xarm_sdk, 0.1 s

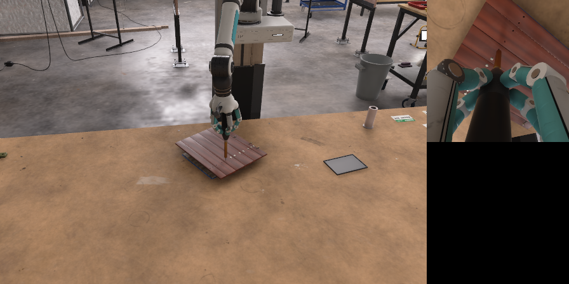R 667 -205 186, 0 6 -100, -97 -22 -2, 26, tips 0 -24 145, 18 -7 144, 11 15 145, -14 16 145, -23 -8 145. Base. Camera 1743 -397 864, -82 11 -56, 14 99 0
arm.set_servo_cartesian([666.5, -205.5, 185.9, -179.0, 3.4, -77.0])
arm.set_gripper_position(141)
arm.move_thumb(0.0, -23.6, 145.4)
arm.move_index(18.3, -7.0, 144.0)
arm.move_middle(10.6, 15.2, 144.8)
arm.move_ring(-13.8, 15.9, 144.6)
arm.move_little(-23.3, -8.0, 144.9)
base.move(0.0, 0.0, 0.0)

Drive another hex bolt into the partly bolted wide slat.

arm.set_servo_cartesian([666.6, -205.5, 184.9, -178.9, 3.3, -77.0])
arm.set_gripper_position(62)
arm.move_thumb(-2.0, 1.2, 129.6)
arm.move_index(-2.4, -8.7, 132.4)
arm.move_middle(4.7, 8.2, 140.8)
arm.move_ring(-3.9, -9.0, 128.5)
arm.move_little(14.2, -4.1, 116.2)
base.move(0.0, -0.1, 0.0)
